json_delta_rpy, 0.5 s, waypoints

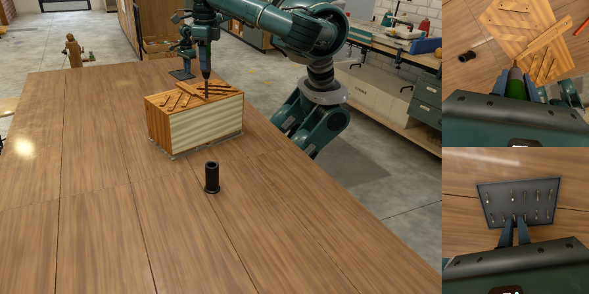R 500 -431 786, 0 0 -100, 58 -82 0, 11. L 446 310 1055, 0 0 -100, -34 -94 0, 31. Base. Camera 506 1301 1373, -9 -84 -53, -99 11 0

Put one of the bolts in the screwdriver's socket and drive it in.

{"right": {"position": {"x": 0.6, "y": 0.3, "z": -0.1}, "rotation": {"roll": 0.0, "pitch": 0.1, "yaw": 0.0}}, "left": {"position": {"x": 1.0, "y": 1.0, "z": -7.4}, "rotation": {"roll": 0.0, "pitch": -0.2, "yaw": 0.0}, "grip": 0.01}}
